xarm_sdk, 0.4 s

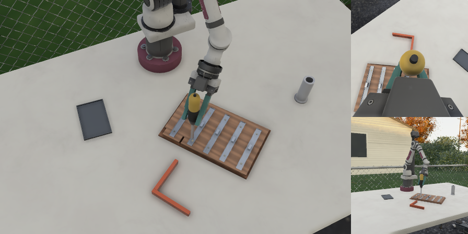R 408 -69 162, 36 -50 -79, -81 -59 -1, 33. Camera 942 -367 1071, -51 23 -83, 42 91 0
arm.set_servo_cartesian([408.2, -68.6, 162.2, -179.6, -38.0, -54.4])
arm.set_gripper_position(349)

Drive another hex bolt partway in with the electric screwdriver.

arm.set_servo_cartesian([411.4, -66.2, 153.2, -179.6, -38.0, -54.4])
arm.set_gripper_position(0)
